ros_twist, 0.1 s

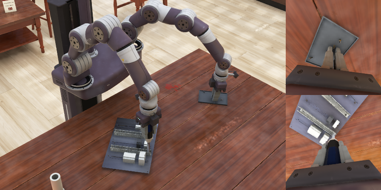R 463 -205 147, 1 1 -100, 25 97 2, 33. L 510 310 16, -5 -6 -100, 72 -70 1, 10. Base. Camera 1071 -1063 1218, -46 62 -64, 80 60 1

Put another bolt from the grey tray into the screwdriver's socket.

right_twist: {linear: {x: 0.002, y: -0.002, z: 0.008}, angular: {x: 0.00, y: 0.00, z: 0.00}}
right_gripper: {position: 0.000}
left_twist: {linear: {x: 0.000, y: 0.000, z: 0.000}, angular: {x: 0.00, y: 0.00, z: 0.00}}
left_gripper: {position: 0.010}
cmd_vel: {linear: {x: 0.000, y: 0.000}, angular: {z: 0.00}}
